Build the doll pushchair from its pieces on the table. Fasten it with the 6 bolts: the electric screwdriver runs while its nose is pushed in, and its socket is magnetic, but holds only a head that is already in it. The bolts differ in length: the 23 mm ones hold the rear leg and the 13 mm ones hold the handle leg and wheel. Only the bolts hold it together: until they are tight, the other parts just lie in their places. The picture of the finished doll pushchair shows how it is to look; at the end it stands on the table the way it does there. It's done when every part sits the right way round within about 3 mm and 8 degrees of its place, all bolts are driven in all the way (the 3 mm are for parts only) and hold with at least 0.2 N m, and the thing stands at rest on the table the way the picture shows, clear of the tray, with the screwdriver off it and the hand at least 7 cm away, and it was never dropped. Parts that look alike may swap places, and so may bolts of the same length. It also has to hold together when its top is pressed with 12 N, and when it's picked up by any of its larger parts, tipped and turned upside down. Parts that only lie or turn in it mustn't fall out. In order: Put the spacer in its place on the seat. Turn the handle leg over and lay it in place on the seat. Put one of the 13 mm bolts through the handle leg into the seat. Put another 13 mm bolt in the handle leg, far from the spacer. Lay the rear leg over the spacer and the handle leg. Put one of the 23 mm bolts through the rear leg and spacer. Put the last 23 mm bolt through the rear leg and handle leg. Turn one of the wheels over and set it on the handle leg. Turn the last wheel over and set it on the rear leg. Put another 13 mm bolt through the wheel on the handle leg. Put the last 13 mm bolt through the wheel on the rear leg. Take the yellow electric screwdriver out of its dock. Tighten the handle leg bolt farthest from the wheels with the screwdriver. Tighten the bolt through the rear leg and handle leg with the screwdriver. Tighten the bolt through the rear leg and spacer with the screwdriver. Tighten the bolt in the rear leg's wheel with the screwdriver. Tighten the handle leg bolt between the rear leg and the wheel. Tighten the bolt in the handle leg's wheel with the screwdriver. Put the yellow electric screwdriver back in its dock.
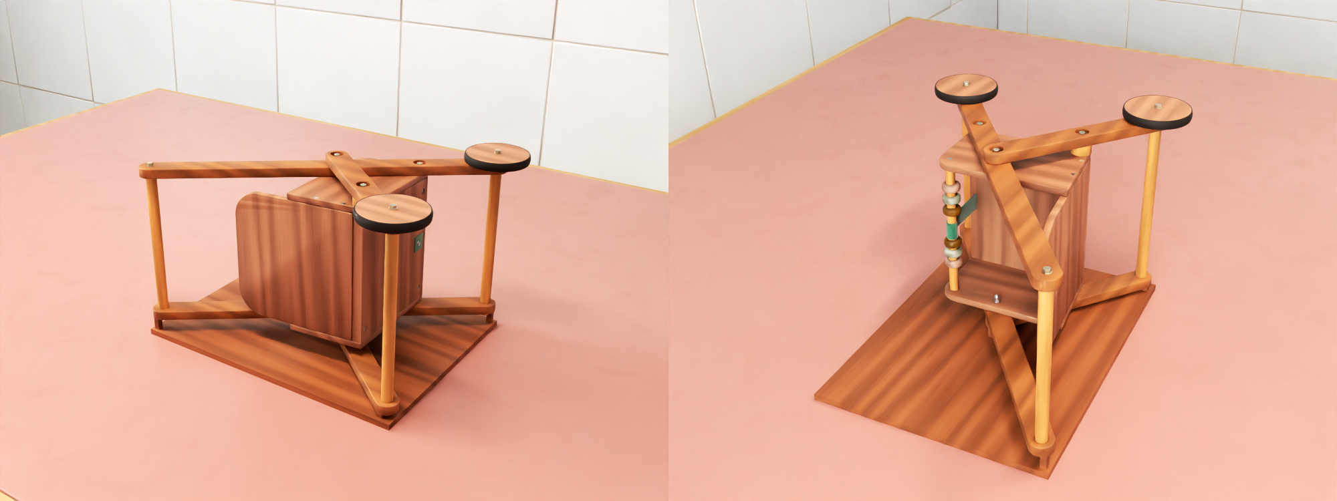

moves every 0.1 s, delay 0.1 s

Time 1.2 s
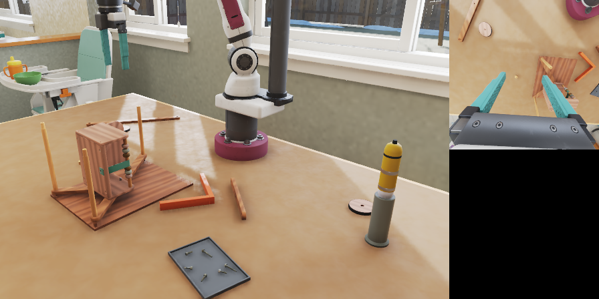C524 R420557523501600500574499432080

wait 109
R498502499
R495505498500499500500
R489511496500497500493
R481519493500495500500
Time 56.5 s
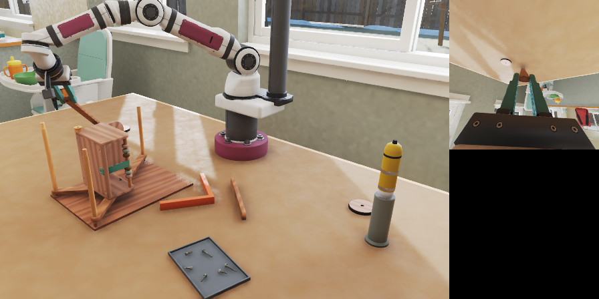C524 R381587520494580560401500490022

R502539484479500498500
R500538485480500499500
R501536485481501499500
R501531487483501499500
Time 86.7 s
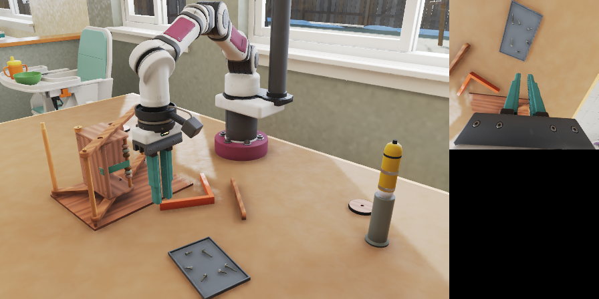C524 R472598399500600500442500419015

R519515492499490499500
R512508496499493499500
R506503498
hold
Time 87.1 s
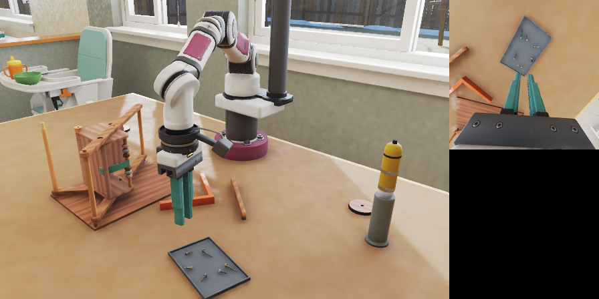C524 R480603397500600499454499411015

hold
hold
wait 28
R501500499500496500500
R502501498500492500500
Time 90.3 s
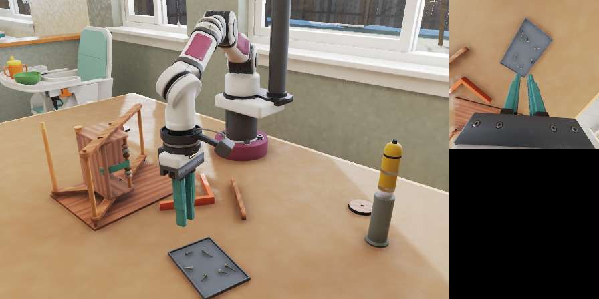C524 R480603397500600499454499411015

R503503495499484500500
R504506493499476501500
R505508491499469501500
R506510490499464501500
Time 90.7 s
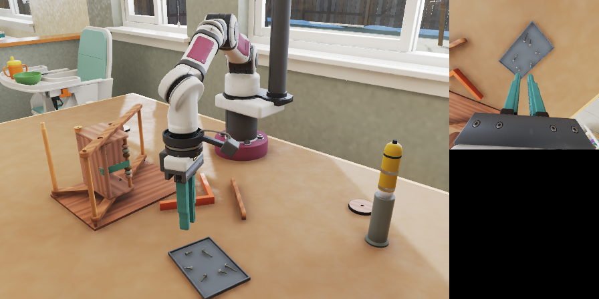C524 R482605394500600498481498402015

R508511490498462501500
R509511489498461501500
R509511489499461501500
R509512490499461501500
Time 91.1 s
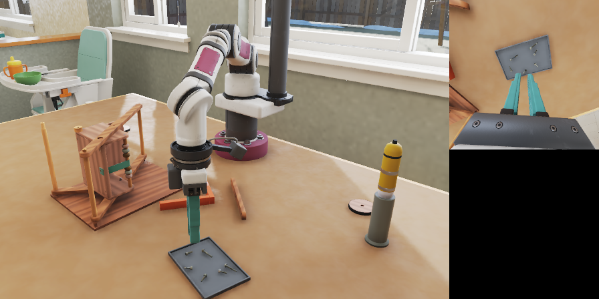C524 R485610390500600497543497410015

R508512491498462501500
R508511491498464502500
R506511493499469502500
R504512495499476501500
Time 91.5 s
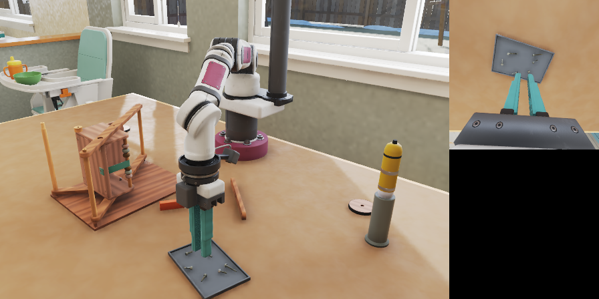C524 R488614387500600495580497439015

R502514496499486501500
R502514498499493500500
R501510498
R500506499
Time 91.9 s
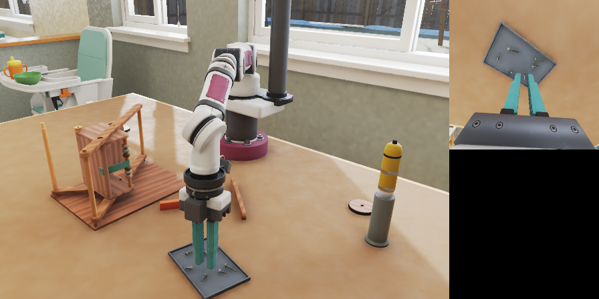C524 R489620386500600494590497456015

R500503499500500500500
R500501499
hold
hold
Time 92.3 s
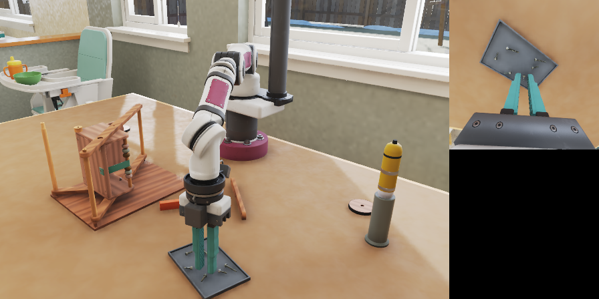C524 R489621386501600494590497456015

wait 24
R501501501500501500500
R501503501
R501504501500502500500
R500504500
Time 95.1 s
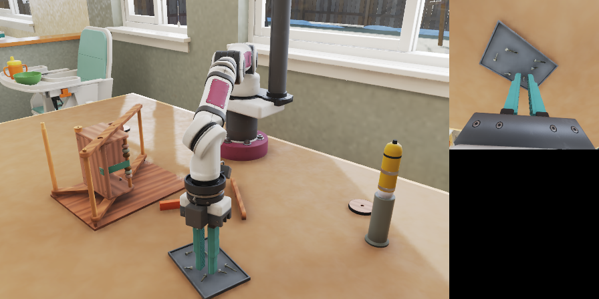C524 R490622386501600494589497455015

R500503500
R500503500
R500502500
R500502500
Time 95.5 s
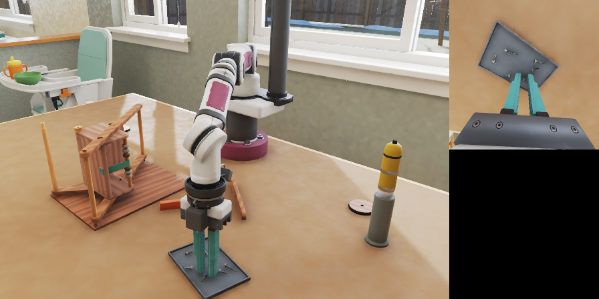C524 R490623386500600494589497454015

R500503500
R500503500
hold
hold
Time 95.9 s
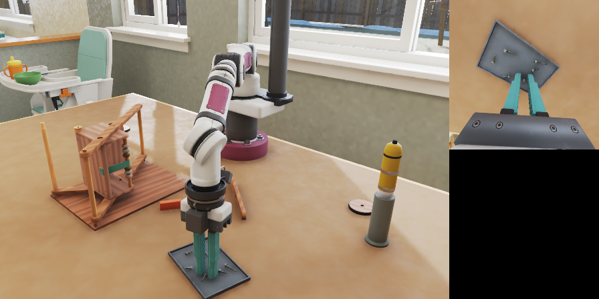C524 R490624386500600494589497454015

R500500500500500500486
hold
hold
hold
hold
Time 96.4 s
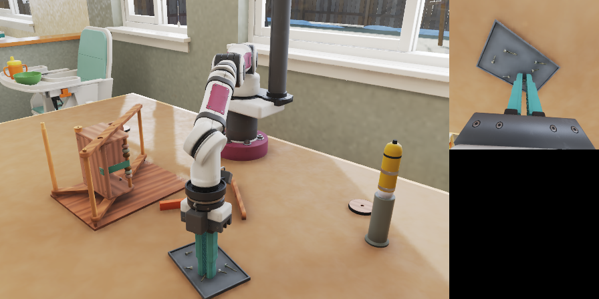C524 R490625386500600494589497454006

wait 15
R500498500
R499495500
R497489502501499501500
R493483505502497503500
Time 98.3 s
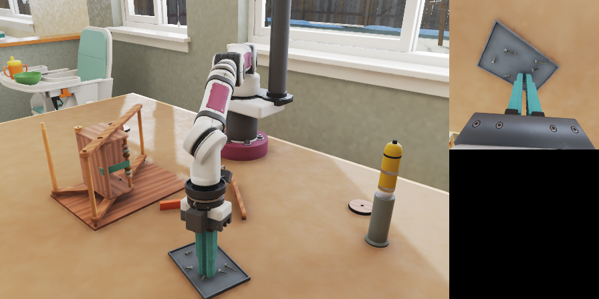C524 R489622386500600494589497454006

R486478511505492506500
R479477517508487509500
R471476524512483511500
R464475529515480513500
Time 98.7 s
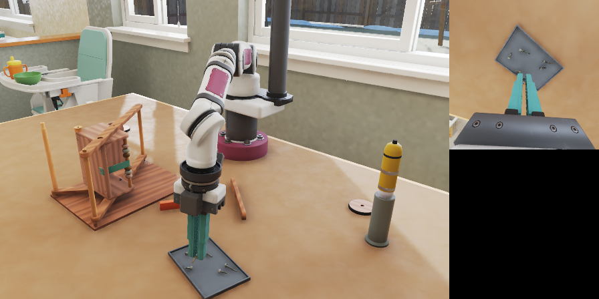C524 R480613393489599503595512471006

R461473531517479514500
R462471532518479514500
R462468531519480513500
R463466530520481513500
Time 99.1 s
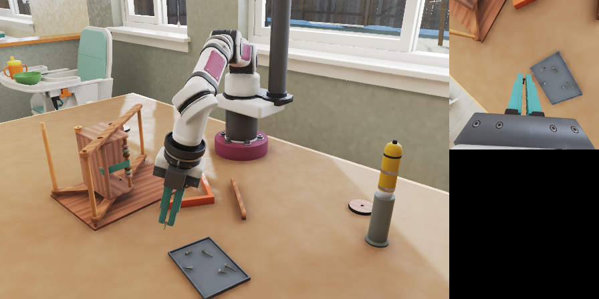C524 R464600405467592519594532506006

R463465529521481512500
R463466529522482511500
R463464528523483511500
R464462527524483511500
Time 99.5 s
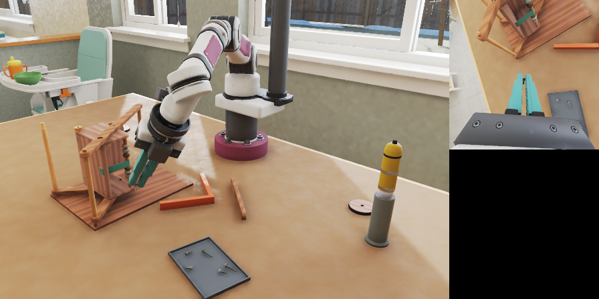C524 R450587415449580531584539537006

R465461525527483511500
R466460522529483511500
R467465520531484511500
R468473520533485511500
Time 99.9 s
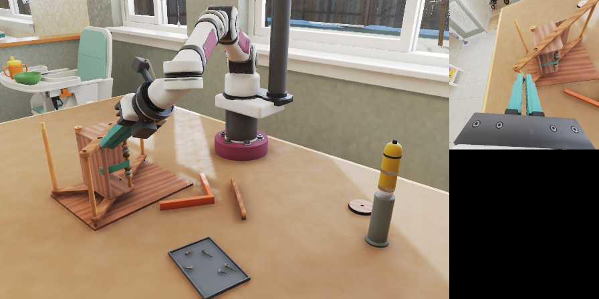C524 R435570425429556542565530569006

R472486516532488510500
R479498510528490508500
R486506506520493506500
R493510503512496503500
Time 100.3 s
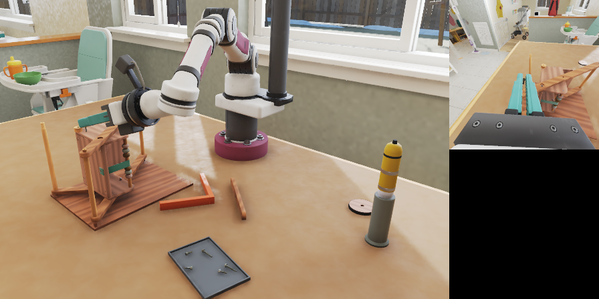C524 R424566430416527547550504587006

R497508501506498501500
hold
hold
hold
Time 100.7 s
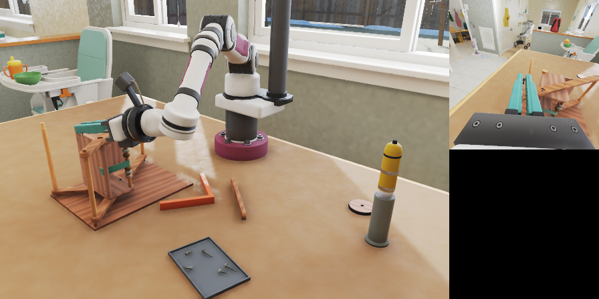C524 R423568431414521547548498588006

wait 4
R500500501
R501501503
R502502505
R503503508
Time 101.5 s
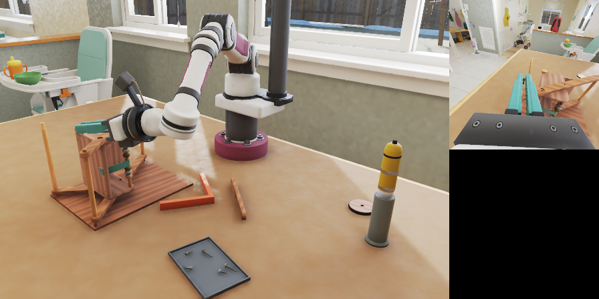C524 R423569431414521547547498588006

R505504511
R506503514500501500500
R506503515
R505503515
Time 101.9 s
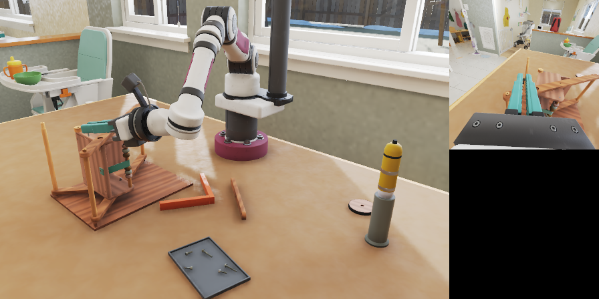C524 R425570436414521547547498588006

R505504514
R504504512
R503504510
R502504507
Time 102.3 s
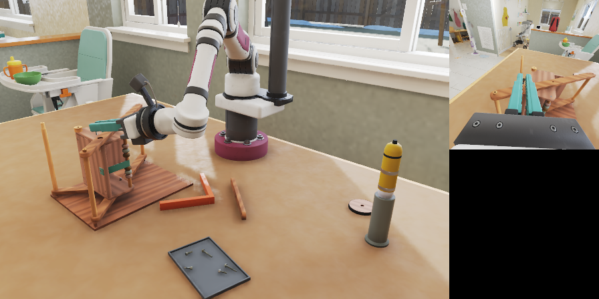C524 R427572442414521547548498588006

R501505504
R500504501
R500503500
R500503500
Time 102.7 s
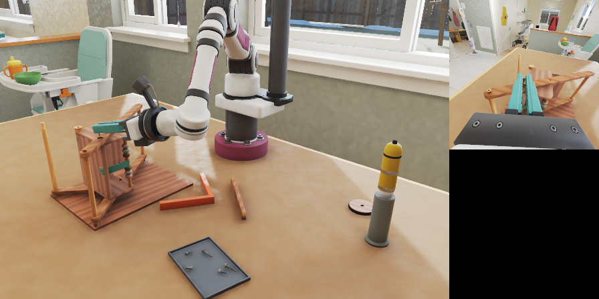C524 R427573443414521547548498588006

hold
R500502501
hold
R500502500
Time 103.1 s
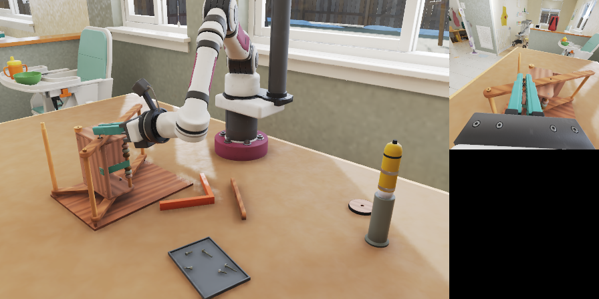C524 R427574444414521547548498588006

R500502500
R500502501
R500502501
R501502500
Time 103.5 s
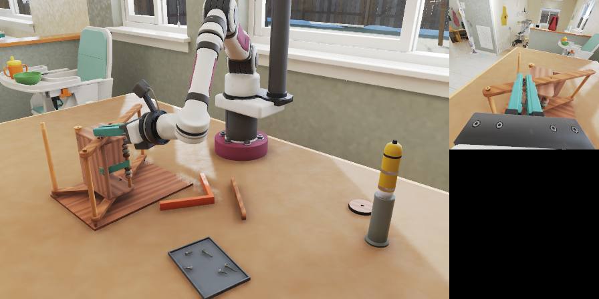C524 R427575444414521547548498588006

R501502500500500500500
hold
hold
hold
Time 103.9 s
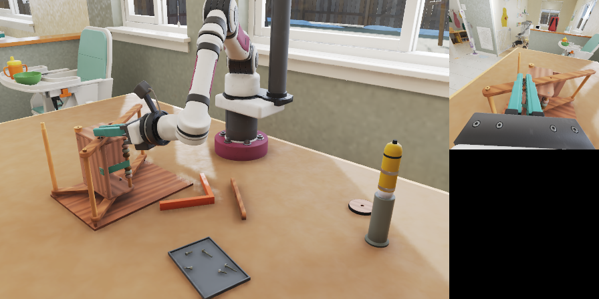C524 R427575444414520547548499588006

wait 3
R500501500
R500500499
R500499499
R500498500
R500498500
hold
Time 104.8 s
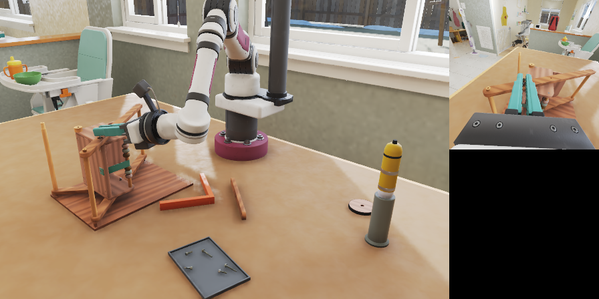C524 R427574444414521547548498588006

hold
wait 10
R499500500499500500500
hold
R500500500
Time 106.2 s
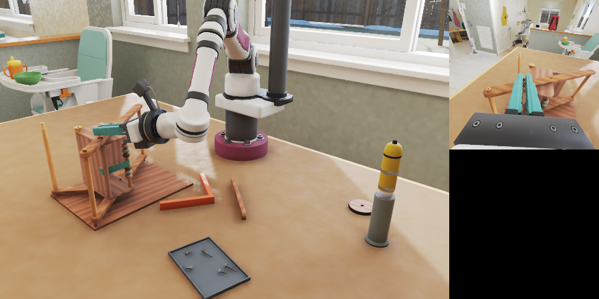C524 R427574443414522547548499588006

R501501500
R501502500
R500502500
R500502500
hold
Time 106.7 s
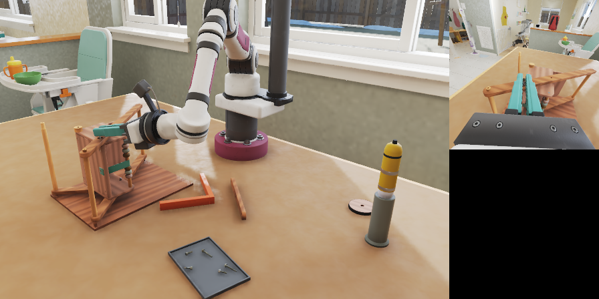C524 R427575443414522547548499588006

R500501500
R500501500
hold
hold
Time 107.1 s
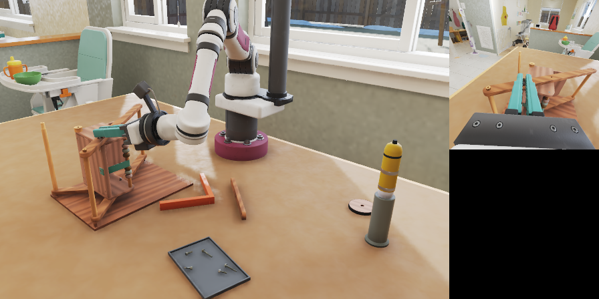C524 R427576443414522547548499588006

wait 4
R500501500500500501514
R500502500
R500503500500500500511
hold
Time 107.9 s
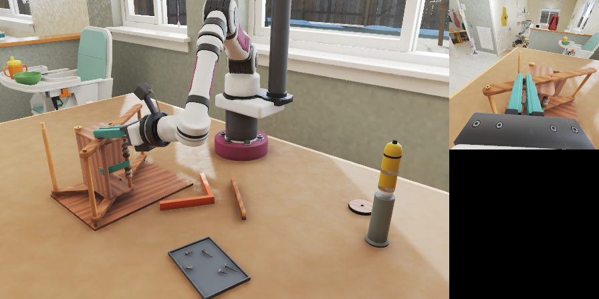C524 R427576443414521547548499588014

hold
hold
R500499500
R500498500
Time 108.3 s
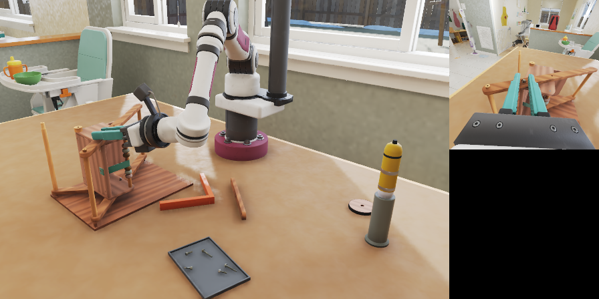C524 R427576443414521547548499588017

R501496500
R502492499
R502487498
R503486497
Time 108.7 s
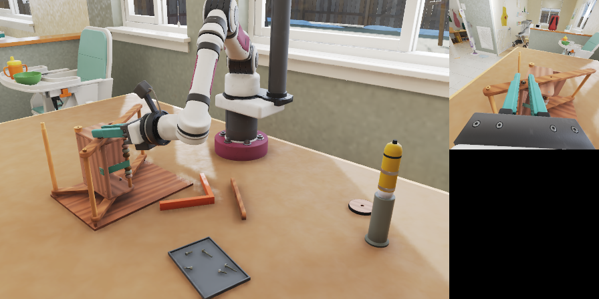C524 R428574443414521547548499588017

R504487497
R504490497
R503494498
R502498499
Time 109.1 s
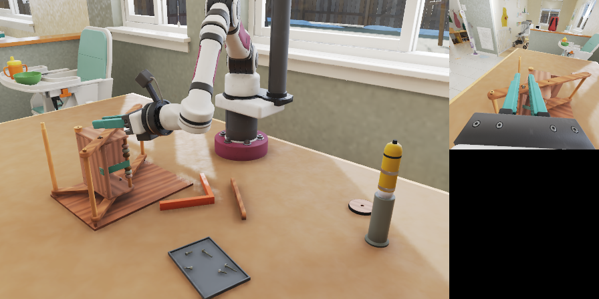C524 R430569442414521547548499588017

hold
hold
hold
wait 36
R500499500500500499500
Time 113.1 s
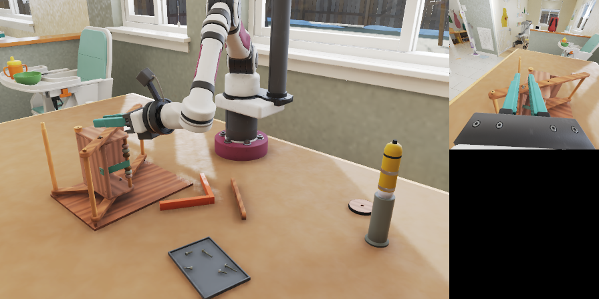C524 R430569442414521547548499588017

R502498500502500496500
R504498500505500490500
R509503498508499482500
R513511495510498474500
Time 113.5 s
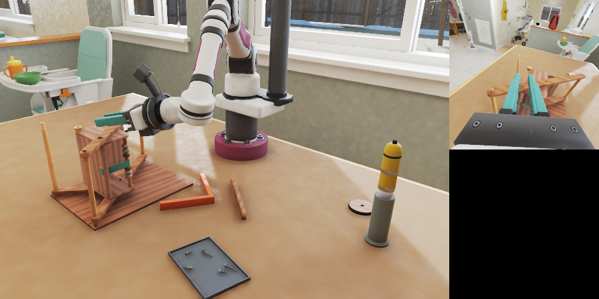C524 R432569442418530548546486588017

R519522491510495467500
R523531487509492464503
R526537483507490464500
R528540480504488466500
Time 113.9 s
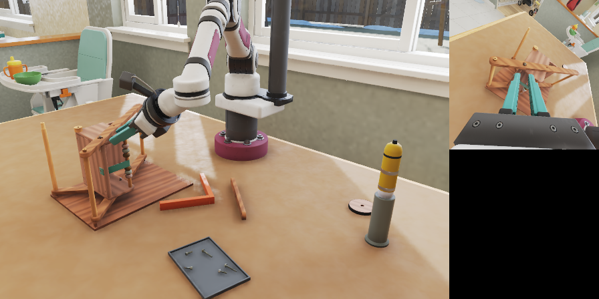C524 R442583435438563547518453587020

R529539476501486468496
R530537473499485469495
R530536470496484471500
R529534468494483473500
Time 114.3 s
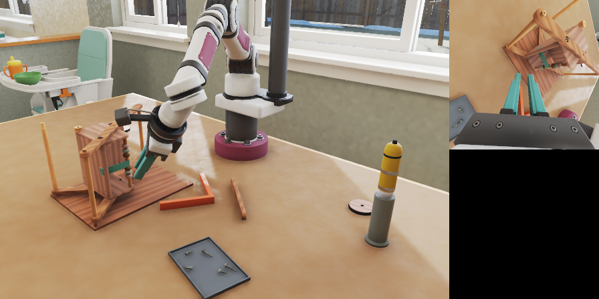C524 R455599424461585535478454586015

R532532466492483474500
R534530464489482476500
R533526461487482478500
R530522461486483480500
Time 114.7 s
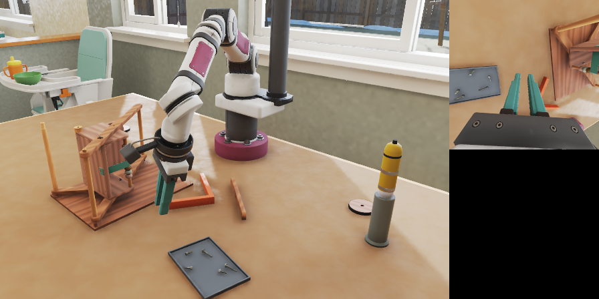C524 R469611408485598516445479580015

R525520465487485484500
R519519472488488489500
R512518482492493493500
R506515491495497496500
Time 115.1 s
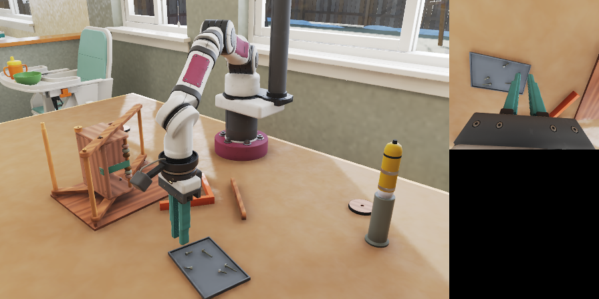C524 R476618399497600502432496573015

R502512497
R501508500
hold
hold
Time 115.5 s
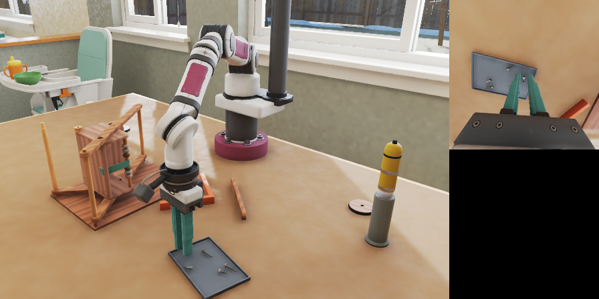C524 R477621398499600500431499572015

hold
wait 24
R500502500500501500500
R500503501500502500500
R500504501500503500500
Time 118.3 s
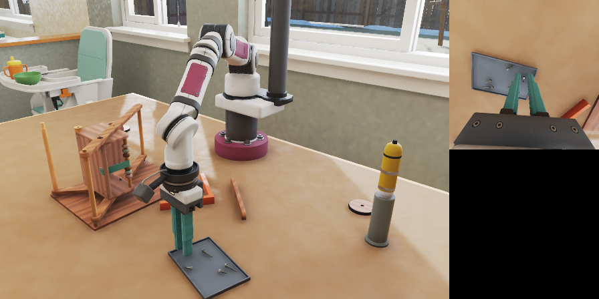C524 R477622398499600500432499573015

R500504501500503500500
R500503501
R500503500
hold
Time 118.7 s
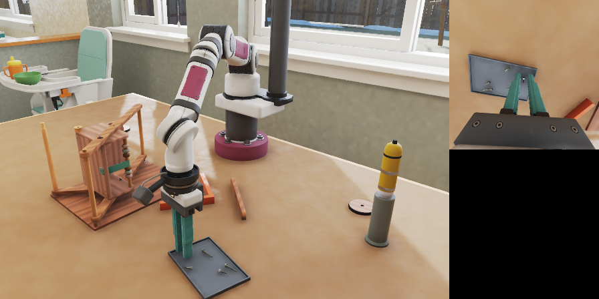C524 R477624399499600500434499575015

R500502500
R500502500
R500502500
hold
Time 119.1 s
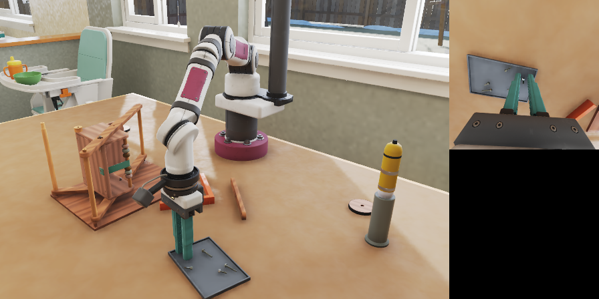C524 R477624399499600500434499575015

hold
R500500501500500500485
hold
R500500500
